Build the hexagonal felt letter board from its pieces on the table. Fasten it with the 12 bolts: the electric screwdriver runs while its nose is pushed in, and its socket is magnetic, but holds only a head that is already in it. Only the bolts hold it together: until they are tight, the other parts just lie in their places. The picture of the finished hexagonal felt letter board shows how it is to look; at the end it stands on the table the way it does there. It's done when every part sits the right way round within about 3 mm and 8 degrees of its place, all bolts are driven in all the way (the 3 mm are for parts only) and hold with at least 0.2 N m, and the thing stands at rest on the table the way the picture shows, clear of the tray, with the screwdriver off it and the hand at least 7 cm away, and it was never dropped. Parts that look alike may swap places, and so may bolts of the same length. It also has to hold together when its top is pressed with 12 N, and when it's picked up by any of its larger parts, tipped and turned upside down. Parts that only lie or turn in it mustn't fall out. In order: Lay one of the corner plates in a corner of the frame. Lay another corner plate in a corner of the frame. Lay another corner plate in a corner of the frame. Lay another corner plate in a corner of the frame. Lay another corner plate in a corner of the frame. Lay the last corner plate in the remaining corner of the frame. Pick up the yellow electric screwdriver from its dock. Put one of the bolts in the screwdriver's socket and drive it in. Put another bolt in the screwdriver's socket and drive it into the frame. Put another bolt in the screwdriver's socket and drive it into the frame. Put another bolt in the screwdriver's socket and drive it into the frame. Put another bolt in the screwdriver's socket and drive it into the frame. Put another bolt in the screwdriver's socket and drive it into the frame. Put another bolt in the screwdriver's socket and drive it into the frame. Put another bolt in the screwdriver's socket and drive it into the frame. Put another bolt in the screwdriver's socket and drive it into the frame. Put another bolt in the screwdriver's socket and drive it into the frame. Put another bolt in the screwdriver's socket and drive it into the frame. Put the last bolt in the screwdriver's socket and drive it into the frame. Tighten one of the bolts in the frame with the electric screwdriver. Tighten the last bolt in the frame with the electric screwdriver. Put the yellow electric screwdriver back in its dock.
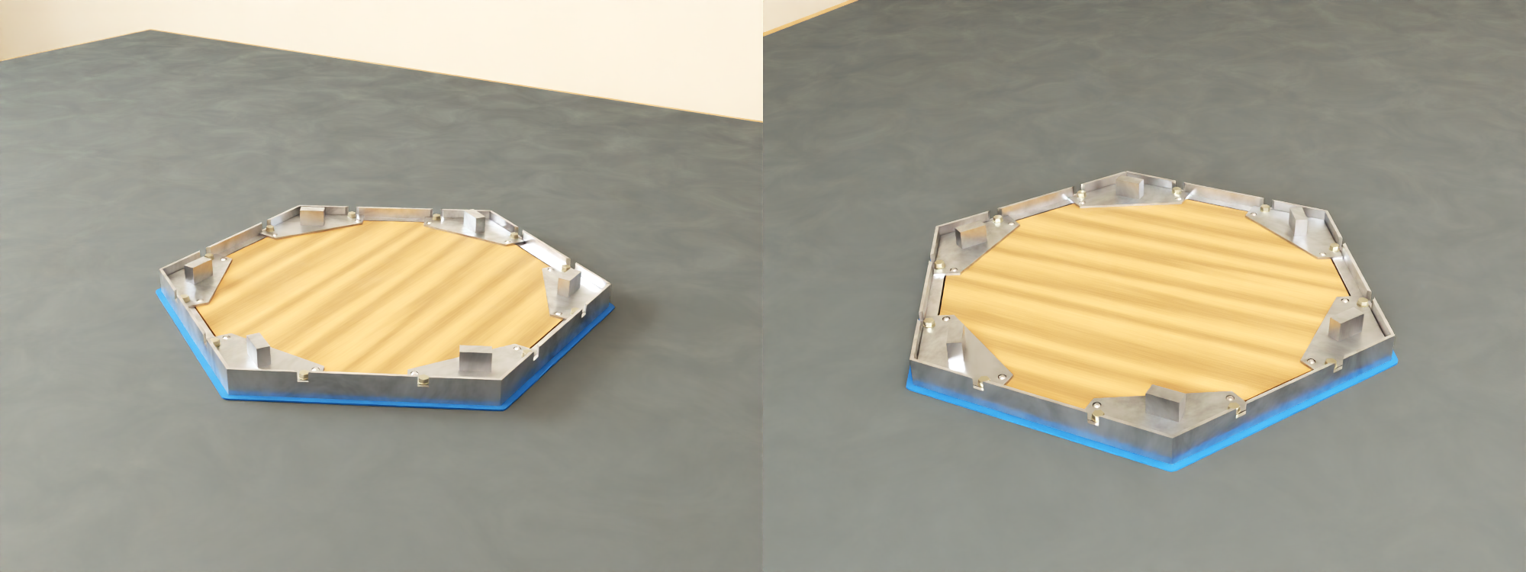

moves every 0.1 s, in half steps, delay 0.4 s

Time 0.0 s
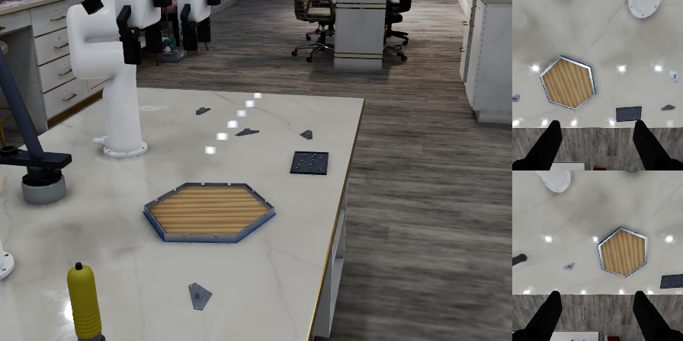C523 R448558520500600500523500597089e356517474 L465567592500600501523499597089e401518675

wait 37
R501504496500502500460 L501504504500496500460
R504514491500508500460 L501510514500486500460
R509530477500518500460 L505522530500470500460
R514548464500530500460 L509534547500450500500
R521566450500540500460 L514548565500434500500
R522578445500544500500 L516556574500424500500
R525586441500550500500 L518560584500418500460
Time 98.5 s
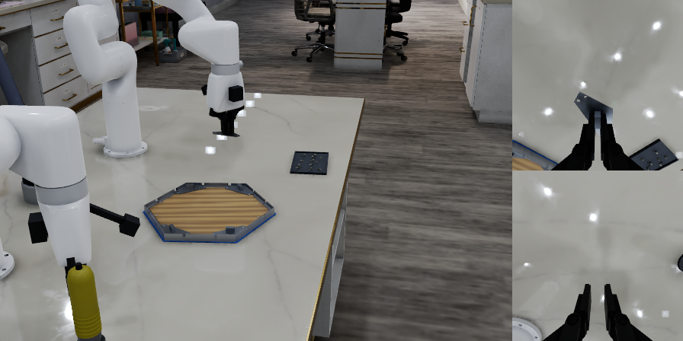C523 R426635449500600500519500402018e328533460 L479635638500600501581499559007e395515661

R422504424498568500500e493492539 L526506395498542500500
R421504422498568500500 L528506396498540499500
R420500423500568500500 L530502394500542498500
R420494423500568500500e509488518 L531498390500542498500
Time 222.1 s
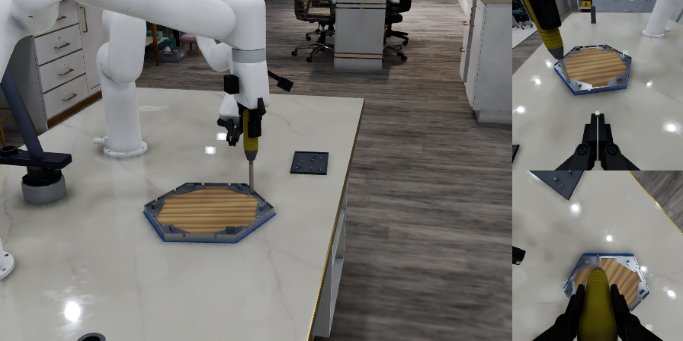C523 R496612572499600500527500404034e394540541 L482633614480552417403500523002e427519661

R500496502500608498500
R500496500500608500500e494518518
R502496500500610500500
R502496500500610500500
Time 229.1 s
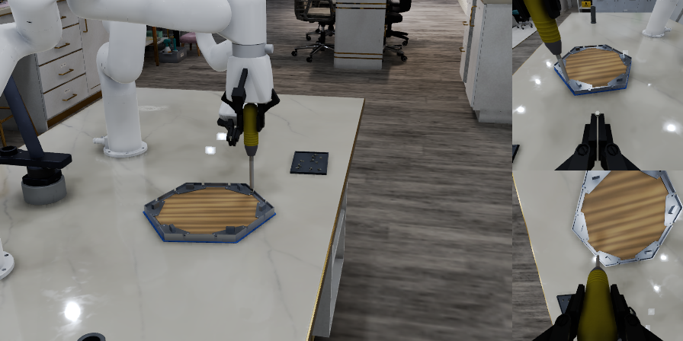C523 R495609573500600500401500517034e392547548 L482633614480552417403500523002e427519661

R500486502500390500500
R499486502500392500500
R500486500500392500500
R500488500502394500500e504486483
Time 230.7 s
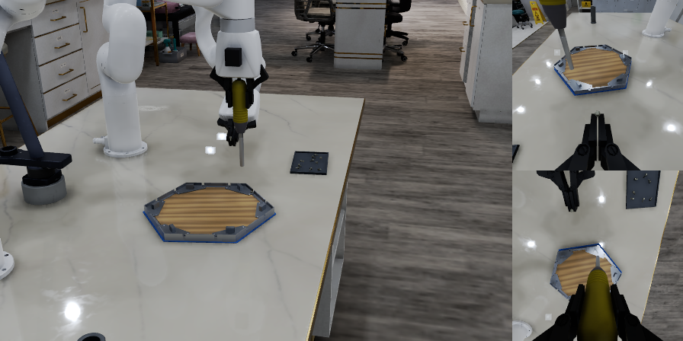C523 R489595578501600500599499488034e392531531 L482633614480552417403500523002e427519661

R471476524500402502500e492494494 L490500449
R477484534500420500500 L491500461
R491494547500444500500 L493500473
R500506543498470500500
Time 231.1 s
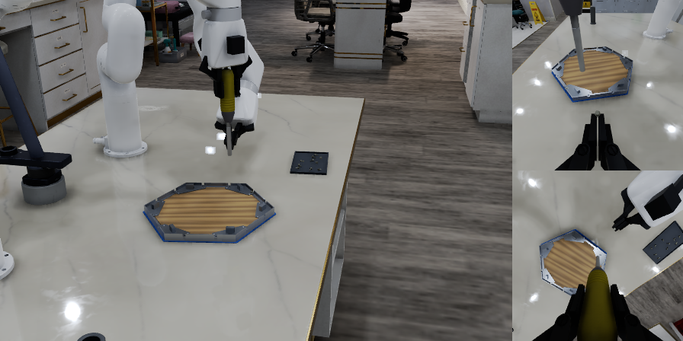C523 R481590583501600500571499571034e389527526 L480633605480552417403500524002e426519658

R503508528
R503500514502498500500 L500500500
R501500506
L500498500
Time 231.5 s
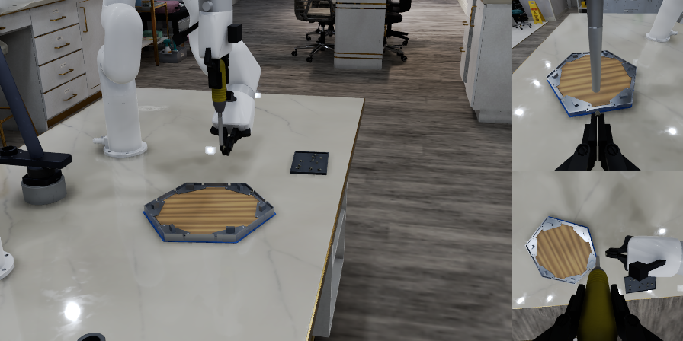C523 R477587589500600500528499596034e390528528 L479634598480552417403500523002e426518656

R500498500
hold
hold
hold
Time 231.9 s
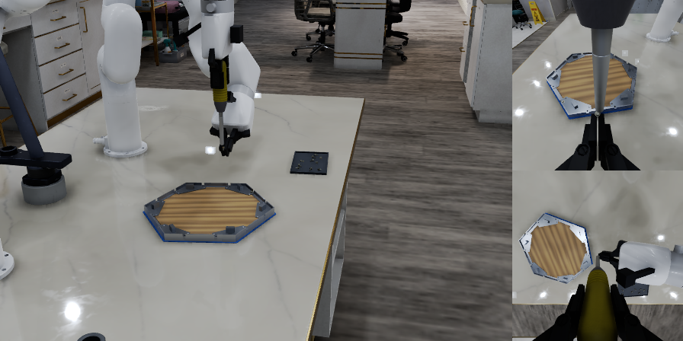C523 R477588593500600500523500597034e392530530 L478634598480552417403500523002e426518656

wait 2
R502500500
R504504501
R504506501
R502506501
R502504500
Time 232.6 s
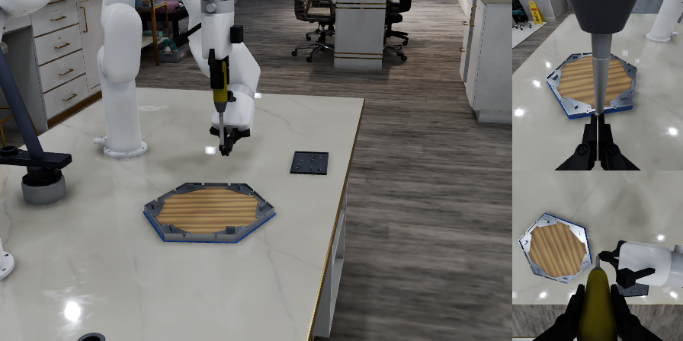C523 R477588593500600500524500597034e392530530 L478633598480552417403500523002e426518656

hold
R500500498500530498500
R500498498498572499500
R500498498498598500500
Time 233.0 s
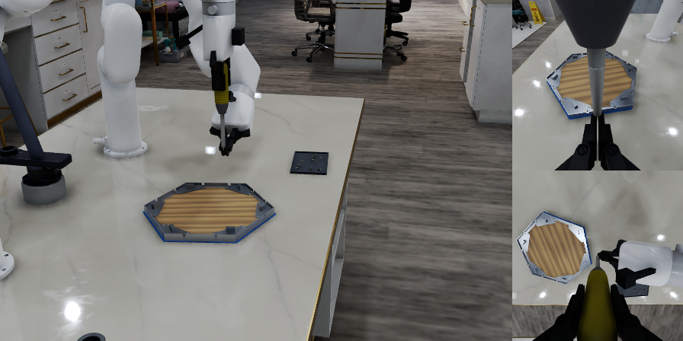C523 R478590593500600500524500597034e392531531 L478633598480552417403500523002e426518656

R499500496500602500500e489504513
R498500499500602498500
R498500500498600499500
R500500500498550499500
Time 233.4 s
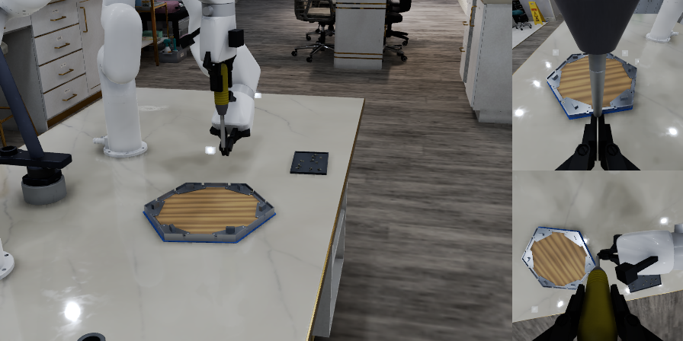C523 R478590593500600500562500578034e392531531 L478633598480552417403500523002e426518656

R500498498498482500500
R500500500498436500500
R502500500498424500500
R502500500498424500500e503500497
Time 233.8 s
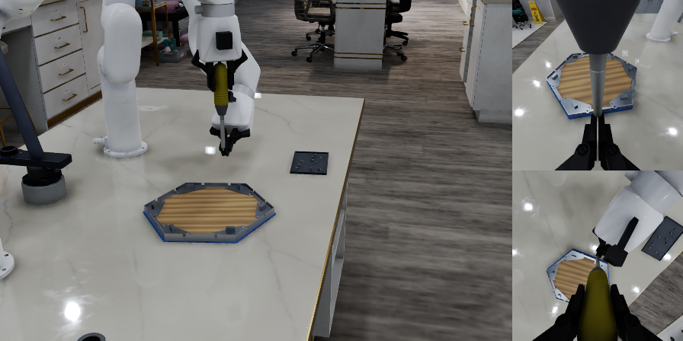C523 R478590593500600500596500527034e389531533 L478633598480552417403500523002e426518656

R501500498500424500500
R500500500500424498500
R500498502500424500500 L500500500
R499496504500430500500
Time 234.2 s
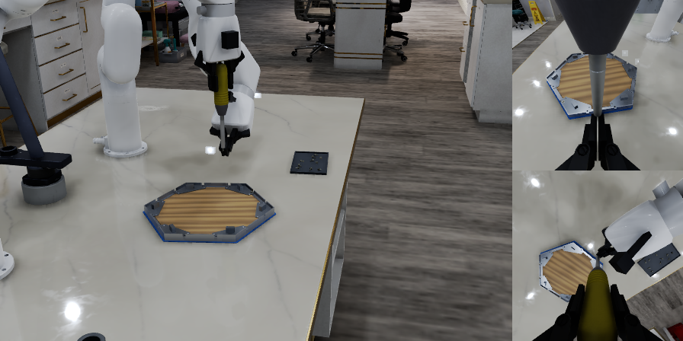C523 R478590593500600500571500571034e391531532 L478633598480552417403500523001e426518656

R500498502500440500500
R499498502500474500500
R500498500500508500500
R500500500500512500500
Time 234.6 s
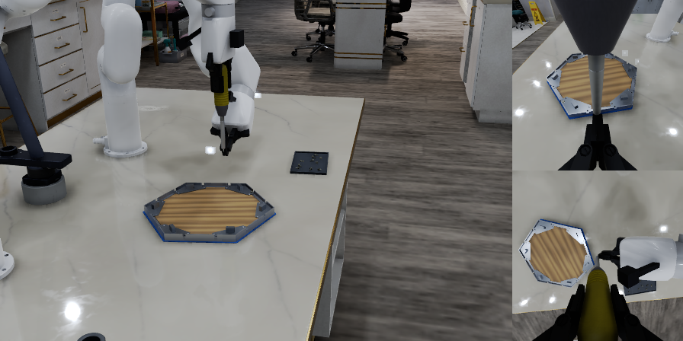C523 R478591593500600500529500596034e392530531 L479633598480552417403500523000e426518656

hold
R500498500
hold
hold
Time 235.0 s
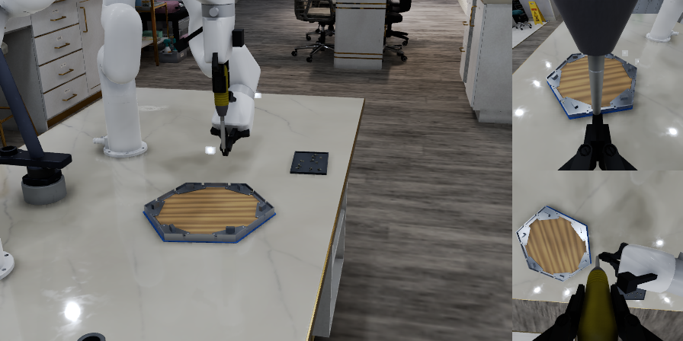C523 R478591593500600499516501599034e392530530 L479633598480552417403500523000e426518656

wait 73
L500500500500500500514
L500500500500500500512
hold
hold
hold
hold
hold
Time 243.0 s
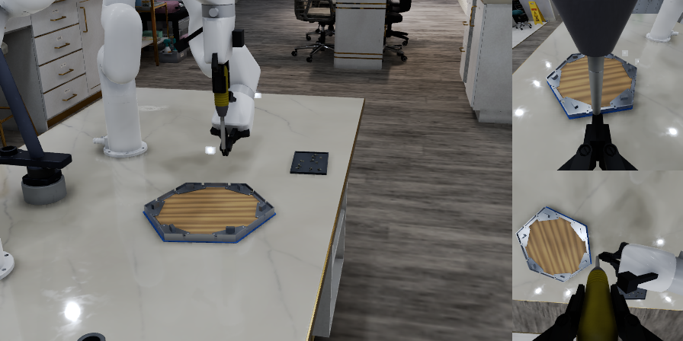C523 R478591593500600499516501599034e392530530 L479633598480552417403500523006e426518656

hold
hold
hold
hold
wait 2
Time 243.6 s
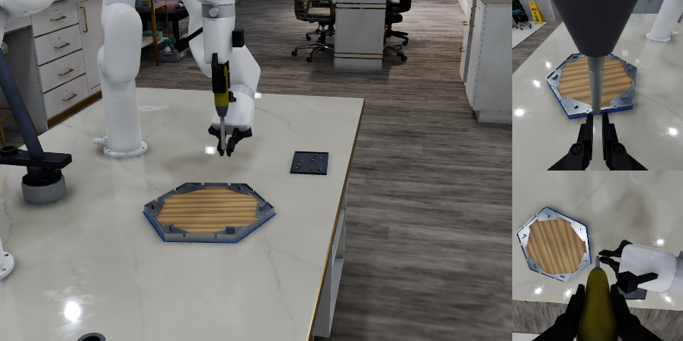C523 R478591593500600499516501599034e392530530 L479633598480552417403500523012e426518656

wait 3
L500500502
L502500510
R500498498 L504500524
R498494490 L512500551500498502500
R495492481500498500500 L520502573504494507496
R501500469502490500500 L537502569517480527500
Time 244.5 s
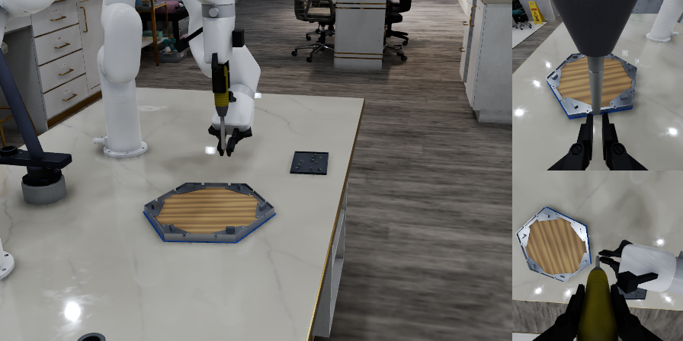C523 R478591593500600499516501599034e392530530 L478633598480552417403500523012e426518656

R506520464500482500500 L548500544528468549500
R514544464500472502500 L558498517535458559500
R516556473500464502500 L556500501537450561500
R515560478500472500500 L552498487537448559500
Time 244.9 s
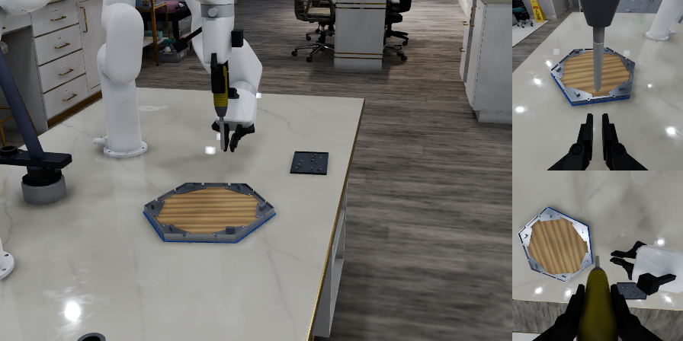C523 R477590590501600500515500599034e391528527 L482634610482553417402495519010e426519659

R510556489502482500500 L551496490538444557500
R505540497 L551496492538442555500
R505526495 L549498490537438553500
R502510500 L546502493537436549500
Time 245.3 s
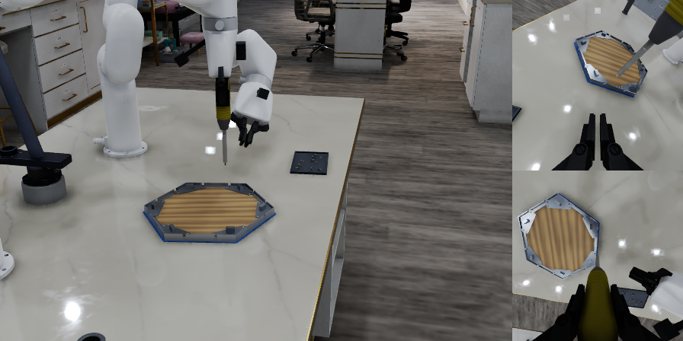C523 R480600583500600500493500600034e392528525 L494633612481565426413454481006e429520658

R500502502 L547500489538436546500
L550498492538432544500
L550498492537430541500
L550500492536428537500
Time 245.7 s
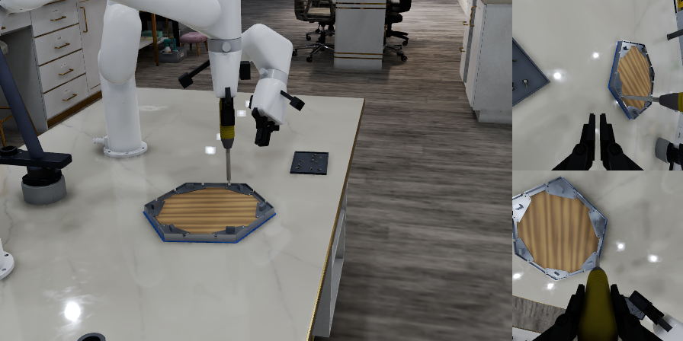C523 R481608582500600501488499599034e393528526 L503633611482575437449438441006e432521656

L553498489537426534500
L551500492537424532500
L550500492536424528500
L548506493533426525500
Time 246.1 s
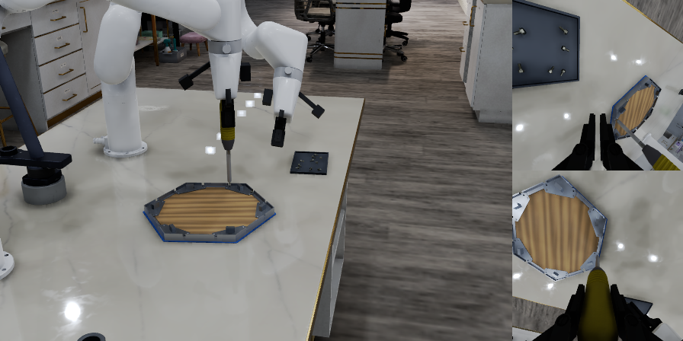C523 R481609582500600501488499599034e393528526 L514633609484585450505450413006e436523653

L542514496529434520500
L528532497522452513500
L517548496514472507500
L508546498507486502500
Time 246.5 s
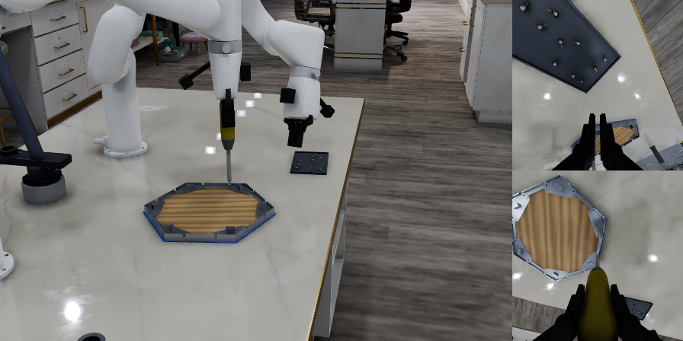C523 R481609582500600501488499599034e393528526 L525633607485593466561481423006e442526648

L500532500
L500514498
hold
hold
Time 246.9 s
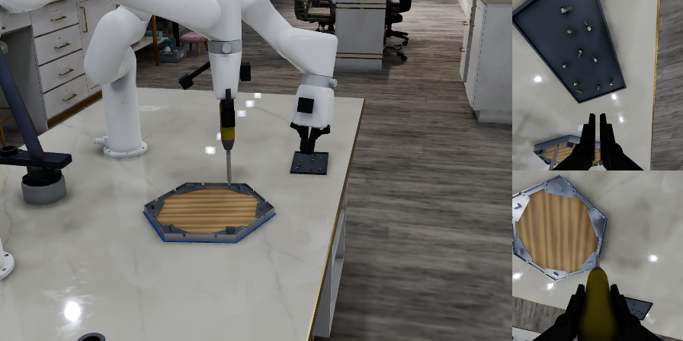C523 R481609582500600501488499599034e393528526 L532639607486596476586500448006e448532643

hold
hold
hold
hold
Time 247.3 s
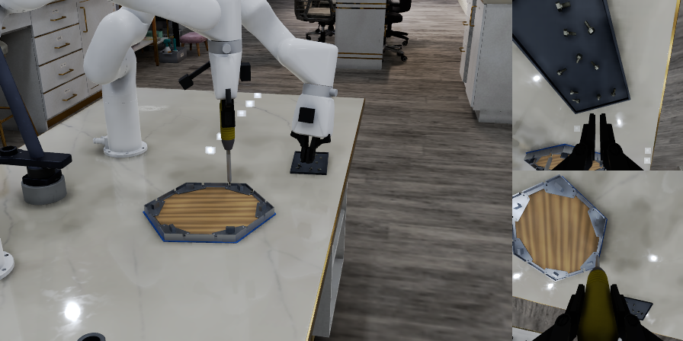C523 R481609582500600501488499599034e393528526 L532644607486596476587500450006e450533642

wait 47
L500504502
R498500499 L503514505
R495502497 L504522507500500498500
R496502499 L504524509
R498502500 L503522505
L502518501
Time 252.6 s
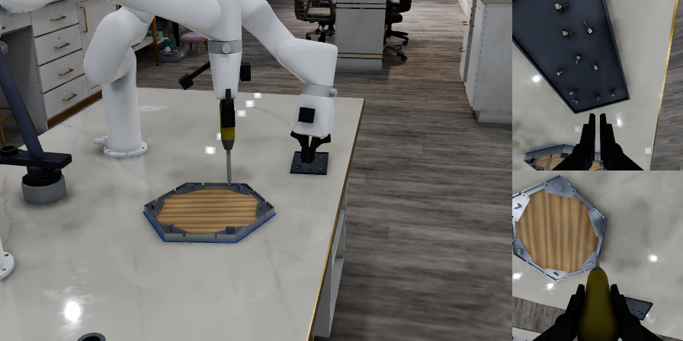C523 R481609582500600501488499599034e393528526 L532644607486596476587500450006e450533642

R500502500 L500512500
hold
R500500500
R500500500
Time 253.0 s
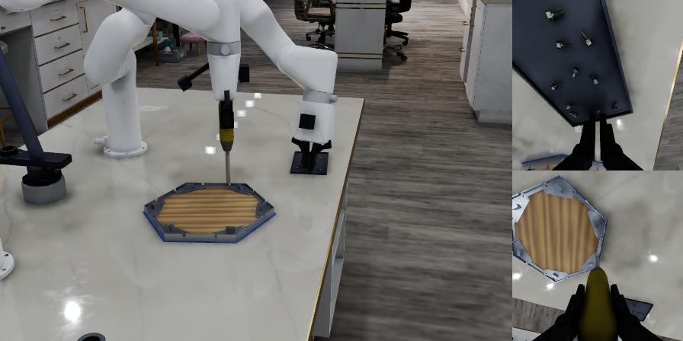C523 R481609582500600501488499599034e393528525 L533649608487596476587499450006e452535643

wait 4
R500502500e496502507
R500504500 L500502498
R500506500 L500502498500500500494
R500510498
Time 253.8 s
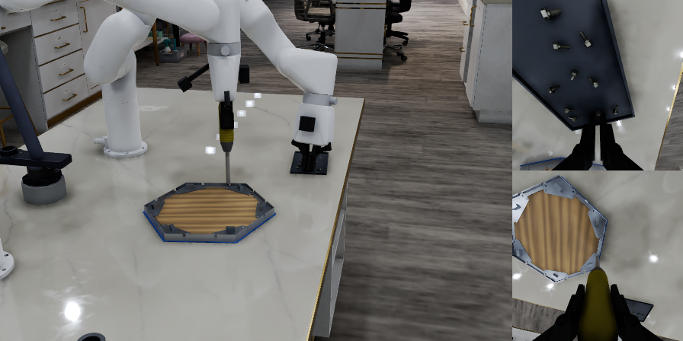C523 R481610582500600501488499599034e393528526 L533650608487596476587499450006e453535642

hold
hold
L500502500
hold
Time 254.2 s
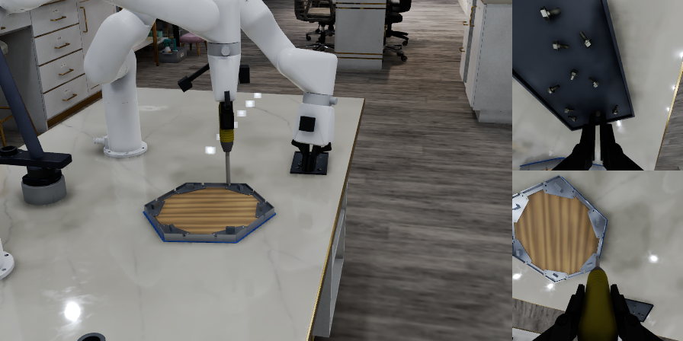C523 R481610582500600501488499599034e392528527 L533650608487596476587499450006e453535642

hold
hold
hold
hold
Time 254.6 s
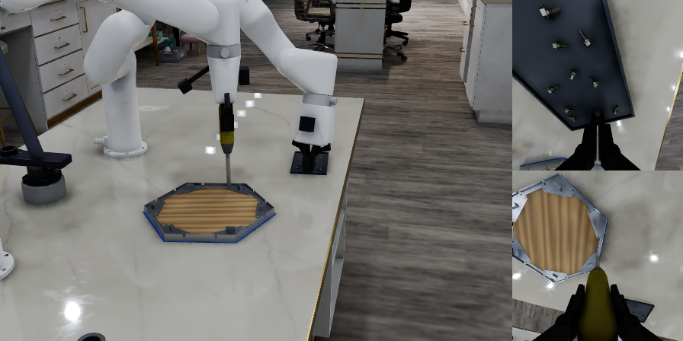C523 R481611582500600501488499599034e392528526 L533650608487596476587499450002e453535642

L500500500
R498504500 L500492500
R498506500499498502500 L500476500
R498510500 L500448502498502500500
R498512499499500502500 L497428503496510499500
R498510499 L482430502486532491500
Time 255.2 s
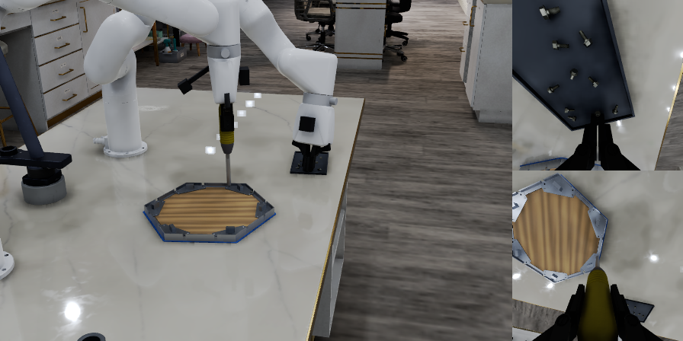C523 R481611582500600501488499599034e392528526 L533650608487596476587499450002e453535642

R498510499 L463448501476556485500
L452476505471568482500
L452492505468570477500
R496508499 L448502506467572473500
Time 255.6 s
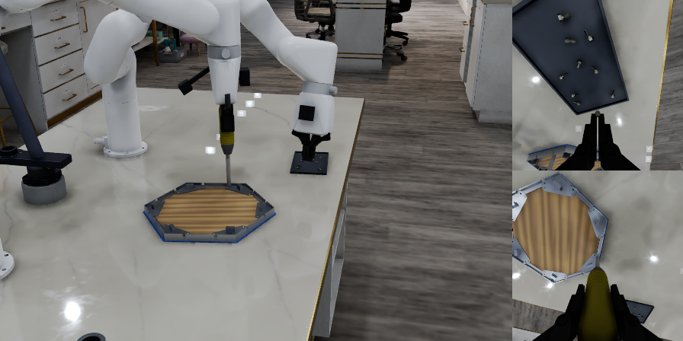C523 R481611582500600501488499599034e392528527 L532641608487596475585498448002e449532644

R495510497 L446502507466572469500
L450498506465570467500
L450500506465568465500
L450502506464568461500
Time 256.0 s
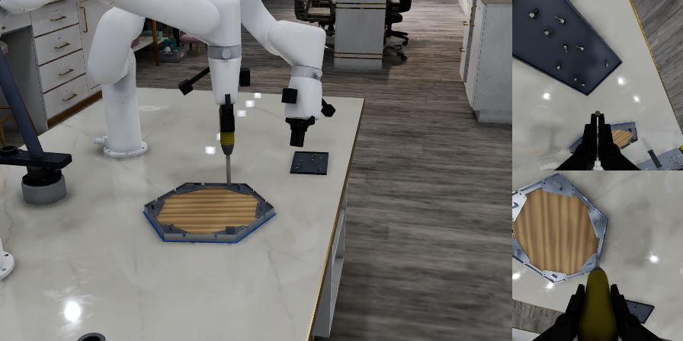C523 R481612582500600501488499599034e392529527 L522634609486591461545471416002e440525651

L451502504466564461500
L450502506465564457500
R498508499 L454500507464562453500
L456498506465558451500
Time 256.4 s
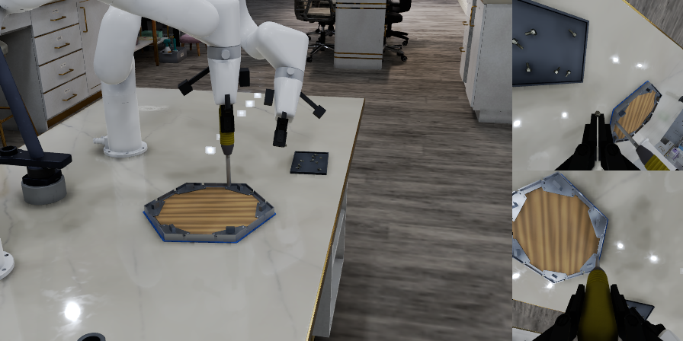C523 R481612582500600501488499599034e392528527 L511634610484583447490445417002e434522655

R498510499 L454500505465556451500
L452500507464554447500
R495510497 L453500511464552445500
L454500507464550445500
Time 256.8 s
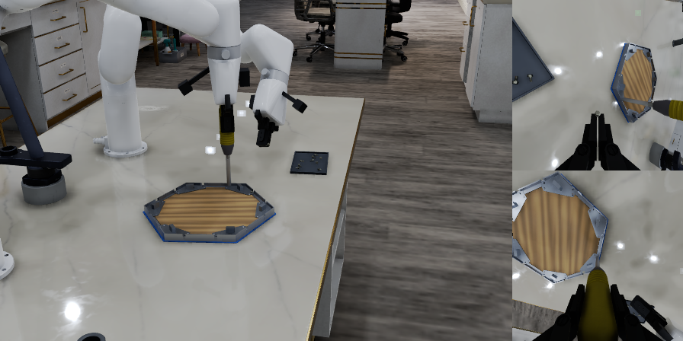C523 R481612582500600501488499599034e392529527 L501634611483573434438440449002e430520657

L460498504469544448500
L464498503473534457500
R497510497 L469498501479526464500
L480500501486518475500
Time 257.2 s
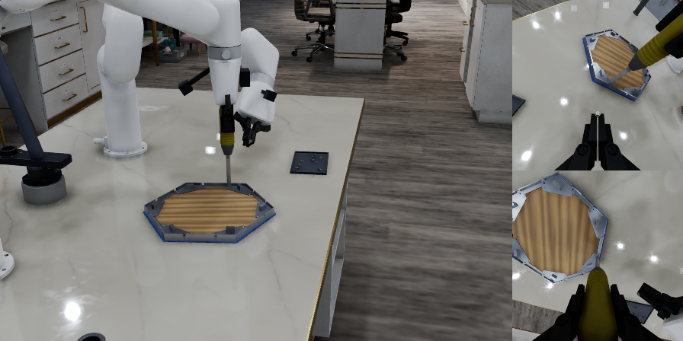C523 R481612582500600501488499599034e392528526 L490633613482562424407464493002e428519659

R498510499 L490498500490510486500
R498510499 L496498501497504495500
hold
hold
